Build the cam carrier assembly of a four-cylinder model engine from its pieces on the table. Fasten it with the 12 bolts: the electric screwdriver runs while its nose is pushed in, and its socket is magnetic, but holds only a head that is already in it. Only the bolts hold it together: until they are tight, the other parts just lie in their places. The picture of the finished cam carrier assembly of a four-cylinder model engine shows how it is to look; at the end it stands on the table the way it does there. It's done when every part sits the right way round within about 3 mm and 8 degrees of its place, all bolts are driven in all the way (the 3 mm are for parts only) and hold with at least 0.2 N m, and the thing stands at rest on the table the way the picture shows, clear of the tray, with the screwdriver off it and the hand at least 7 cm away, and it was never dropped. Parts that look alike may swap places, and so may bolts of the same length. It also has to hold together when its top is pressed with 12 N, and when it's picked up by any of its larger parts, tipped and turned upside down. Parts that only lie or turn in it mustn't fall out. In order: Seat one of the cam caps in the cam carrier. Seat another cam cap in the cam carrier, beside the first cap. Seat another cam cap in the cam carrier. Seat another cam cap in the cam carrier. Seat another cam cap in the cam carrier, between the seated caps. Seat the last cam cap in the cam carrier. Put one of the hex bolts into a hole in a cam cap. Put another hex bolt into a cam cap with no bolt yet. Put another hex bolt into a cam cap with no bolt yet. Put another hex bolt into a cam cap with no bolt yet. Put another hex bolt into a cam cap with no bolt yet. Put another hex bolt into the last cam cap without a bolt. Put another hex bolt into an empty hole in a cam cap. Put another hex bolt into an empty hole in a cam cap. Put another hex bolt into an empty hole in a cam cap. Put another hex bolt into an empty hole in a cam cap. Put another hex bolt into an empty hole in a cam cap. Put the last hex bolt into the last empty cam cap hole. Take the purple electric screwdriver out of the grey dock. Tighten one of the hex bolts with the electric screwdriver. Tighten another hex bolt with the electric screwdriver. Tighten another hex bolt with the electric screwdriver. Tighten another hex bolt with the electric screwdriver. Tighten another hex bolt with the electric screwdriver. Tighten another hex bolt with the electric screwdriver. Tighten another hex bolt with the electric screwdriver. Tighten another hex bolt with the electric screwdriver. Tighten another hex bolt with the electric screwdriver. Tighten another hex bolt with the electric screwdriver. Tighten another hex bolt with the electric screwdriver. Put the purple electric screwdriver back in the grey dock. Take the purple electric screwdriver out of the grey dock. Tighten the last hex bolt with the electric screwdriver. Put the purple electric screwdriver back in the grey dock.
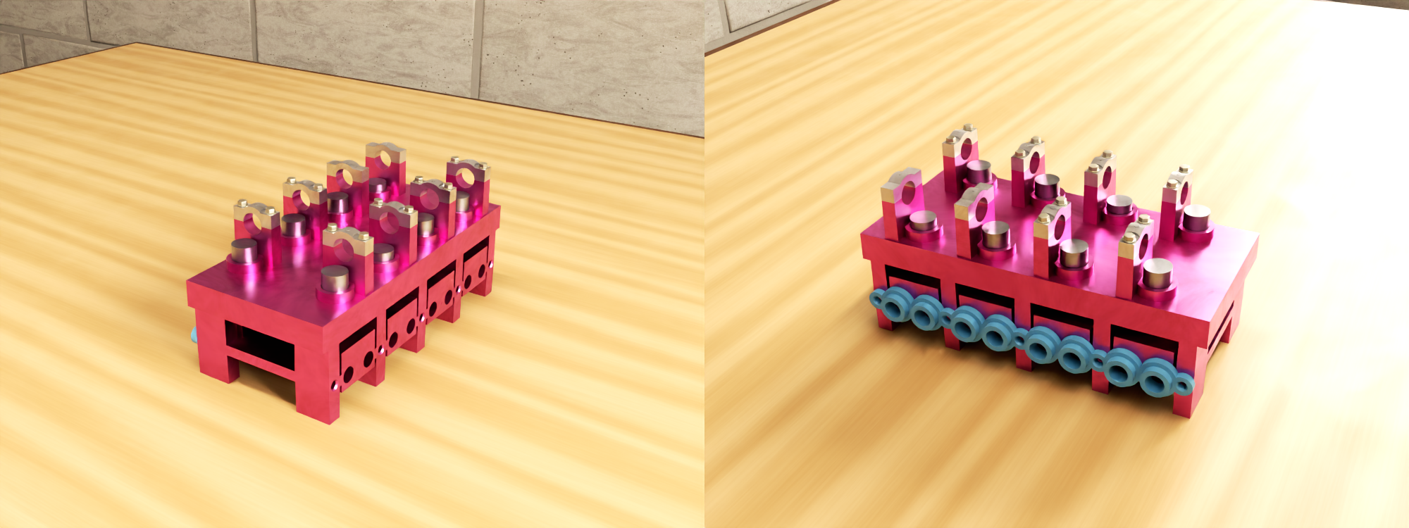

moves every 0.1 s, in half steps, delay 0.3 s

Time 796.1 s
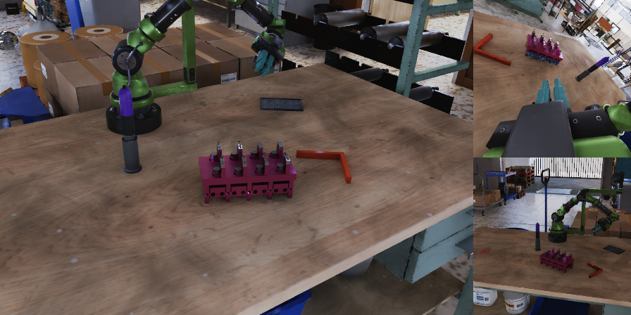C529 R523612580481537409419442493012e482551591

R539560586528508458500
R536560587534514460500
R536562581537518463500
R531564570536520467500
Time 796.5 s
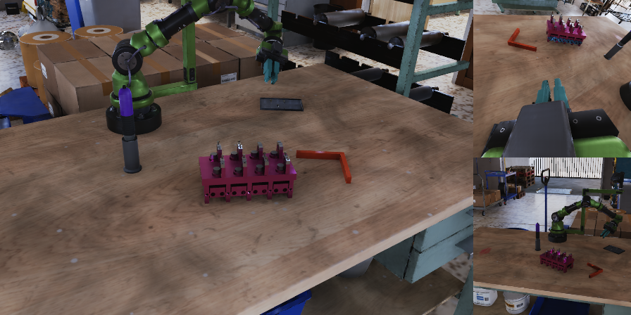C529 R532625599495553415405471488012e490562593

R526564551528518477500
R519560535521514486500
R511550519513510493500
R505538506
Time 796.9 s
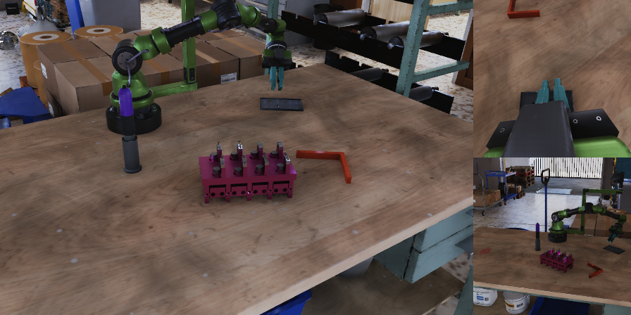C529 R538639614499572431400496497012e495575594

R502526501504500498500
R500518500501500498500
R501510498
Re504508495
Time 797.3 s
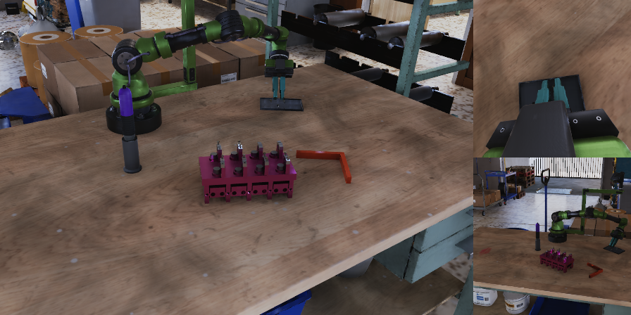C529 R540648617499576435400500502012e497581593

R500500500
hold
hold
hold
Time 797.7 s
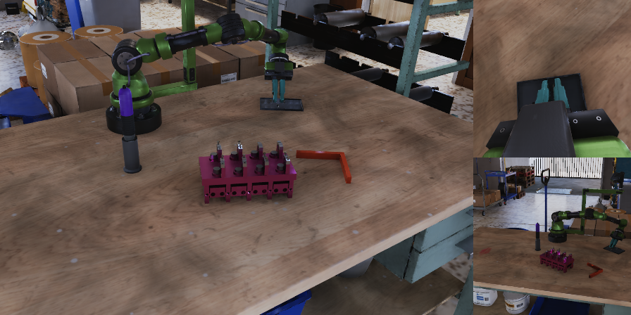C529 R540649617499576435400500502012e498583593

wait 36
R500504500
R500508500500498500500
R500510500500496500500
R500510500
R500508500
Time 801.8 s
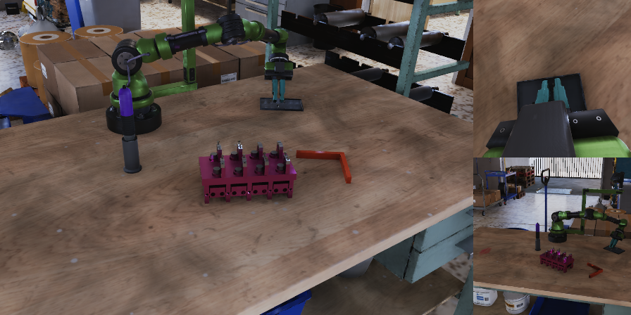C529 R540650617499576435400500501012e498583593

R500506500
hold
R500502500
R500502500
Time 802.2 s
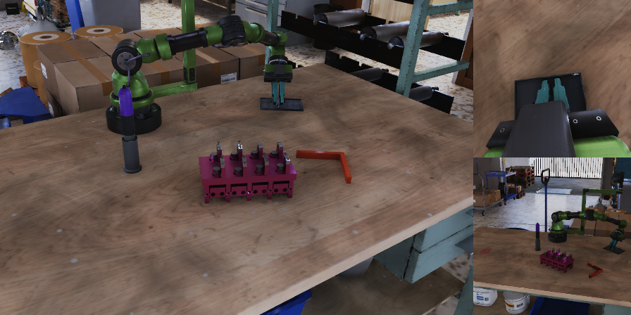C529 R540651617500576435400500500012e498584593

hold
hold
hold
hold
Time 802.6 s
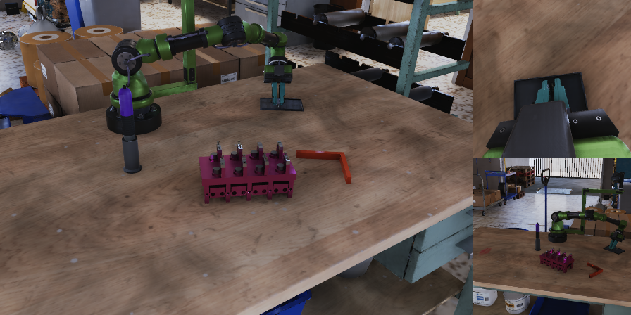C529 R540652617500576435400500500012e498584593

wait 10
R500500500500500500488
hold
hold
hold
hold
hold
hold
hold
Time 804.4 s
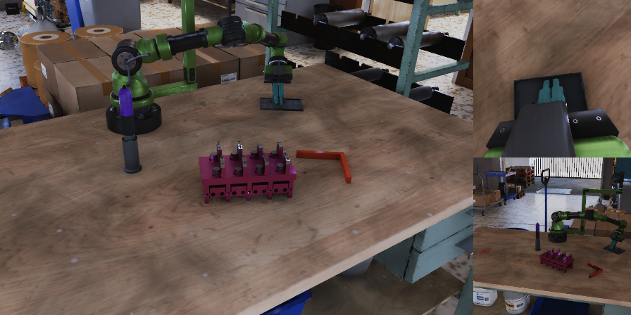C529 R540652617500576435400500500006e498584593

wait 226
R500498500
R500488500
R498472499
R495458496500500503500
R489448491498500506500
R473440479493500515500
R456436466490502525500
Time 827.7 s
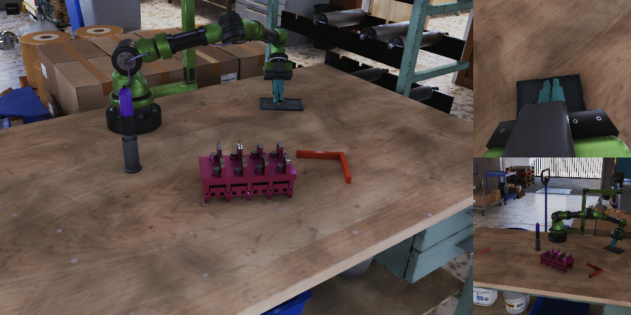C529 R539646616500576435400500500006e497580592

R444438449487506533500
R434442436488510539500e478448480
R427446428491516541500
R427452425494522543500
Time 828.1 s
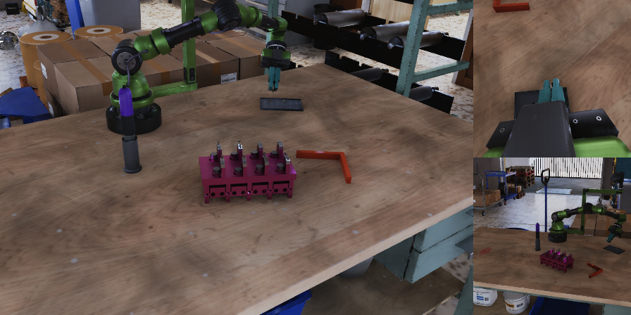C529 R531633609487571430401483502006e493569590

R428458423500528543500
R431460423505532539500
R434460426510536536500e465452473
R437460428518540532500e459450481
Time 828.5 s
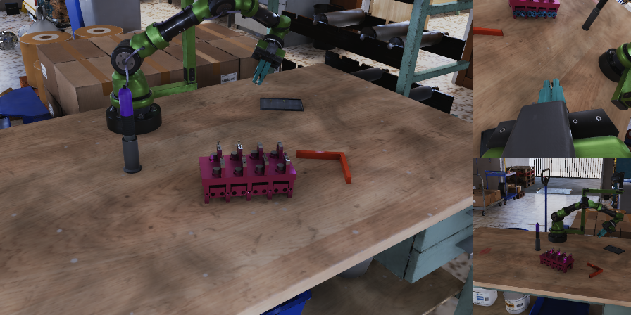C529 R515623593457559432412455516006e488558584

R443462430523542526500e459454478
R449466435526542518500e461462472
R457470438530544511500
R463472440533542503500
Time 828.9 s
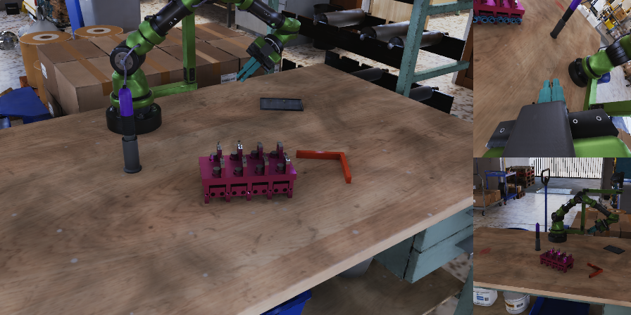C529 R502614577427553456432433531006e480548578

R469474443534542496500
R476478443533540490500
R483482441532538482500
R488486440530538475500
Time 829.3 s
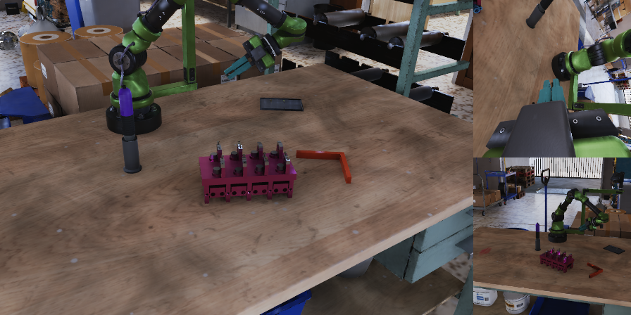C529 R494608564418557495445423533006e471542567

R492492438525536471500
R498496435521534466500
R503498431517532462500
R507498427512532459500
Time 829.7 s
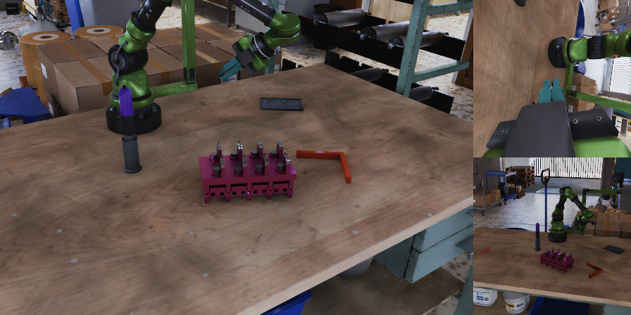C529 R491605551432567531441426532006e461538556

R512500423506532457500
R514504420502534458500
R518506418496534459500
R521506415494534459500
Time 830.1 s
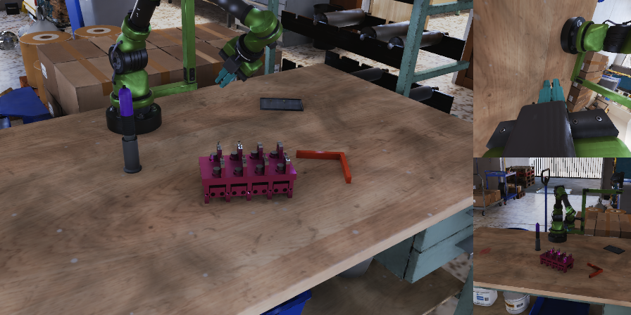C529 R493604535465579551430442541006e453536550

R522504410491536460500
R523506409490538461500
R524508404488538463500
R525510400487540465500
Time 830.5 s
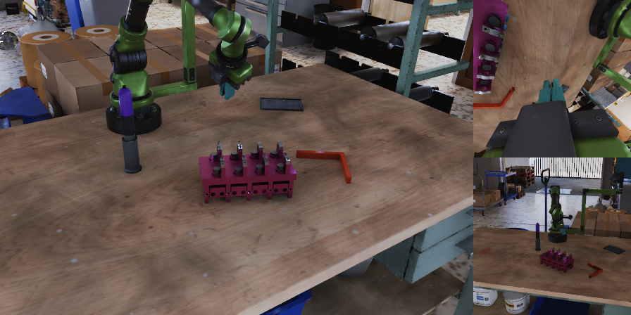C529 R497605517504585552429466562006e447537545

R522518400489542466500
R521528405491544470500
R518538412493540474500
R514546427495534481500
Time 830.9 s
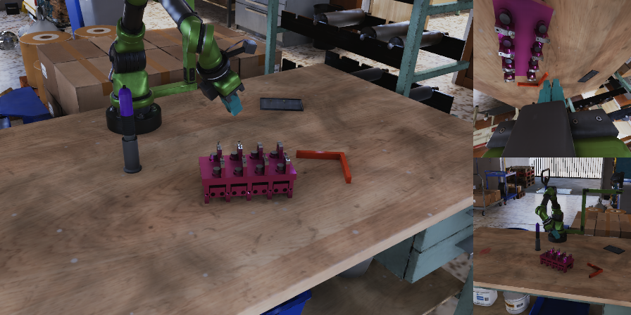C529 R502608495541583538445489583006e443539539

R508550451497524488500
R505548474499516492500
R503538490
R502528497
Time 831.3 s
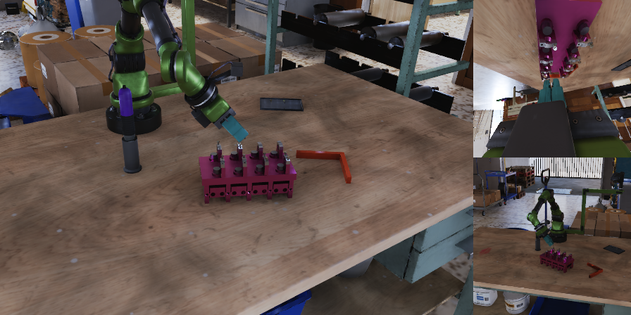C529 R505617479561576522466499594006e442544533

R502522501500500500500
R502516501
R500510500
R500508500
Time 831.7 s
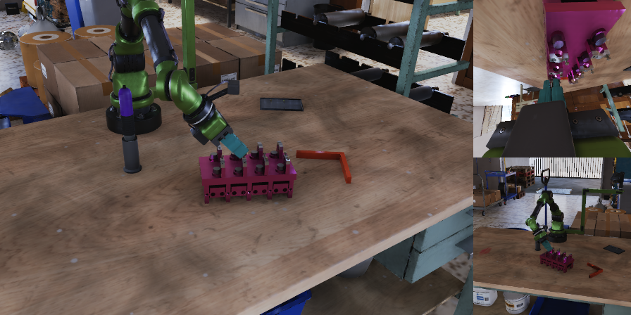C529 R505623477563575520470500595006e442546530

hold
R500504500
hold
hold
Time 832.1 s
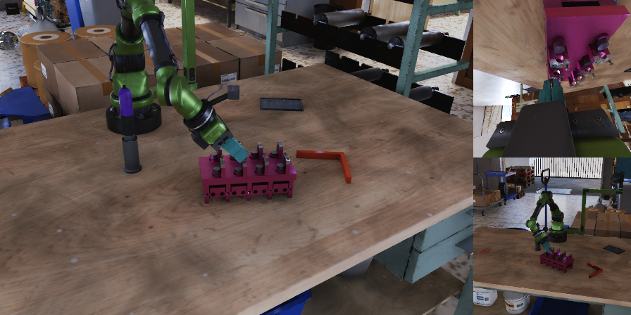C529 R505625477563575520470500595006e442546530

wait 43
R497500500
R496502499
R496504499
R498506499
R498506499
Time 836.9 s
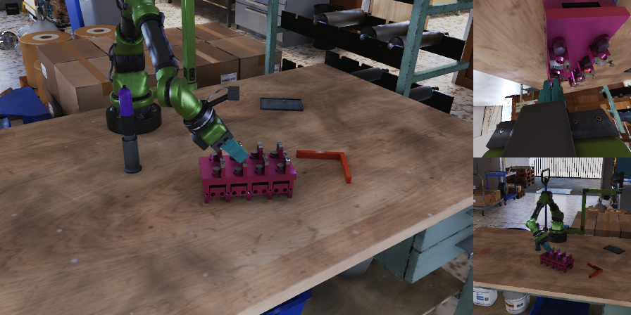C529 R505625477563575520470500595006e442546529

hold
R500502500
R500502500
R500502500
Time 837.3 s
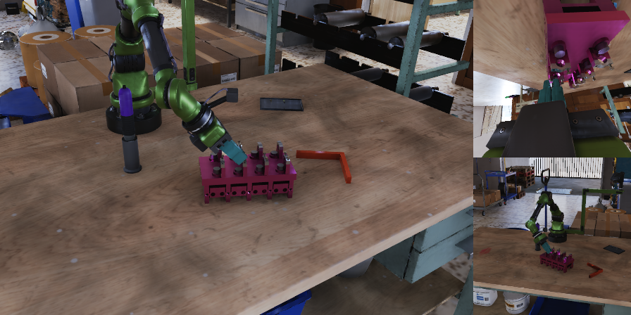C529 R504626477563575520470500595006e442547529

R500502500
R500502500
R500502500
R500502500
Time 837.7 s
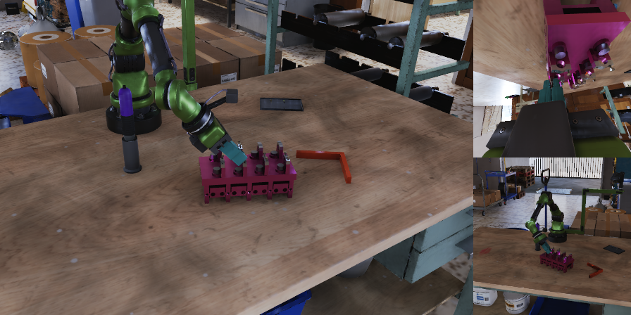C529 R504627477563575520470500595006e442547529

R500502500
R500502500
R500502500
hold
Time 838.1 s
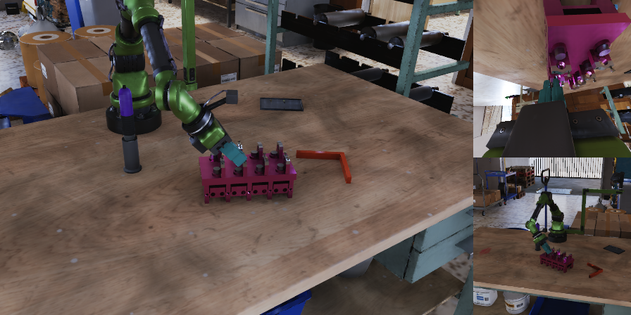C529 R504627477563575520470500595006e442547529

hold
hold
hold
hold
